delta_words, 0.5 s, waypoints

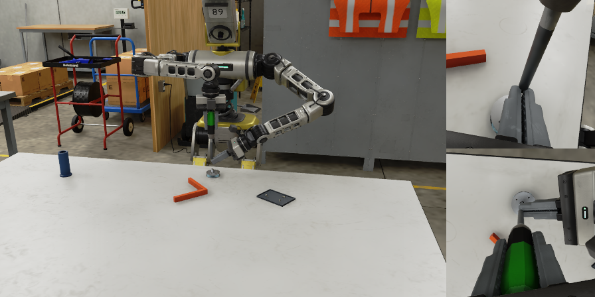R -51 491 1665, -1 100 0, 100 1 7, 27. L -40 633 1664, -86 51 -4, -5 0 100, 2. Base. Camera 697, 0 33 94, 100 1 0

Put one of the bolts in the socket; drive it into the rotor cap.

R up 1 tipaway 0 close 27 L right 0 open 34 B500500500
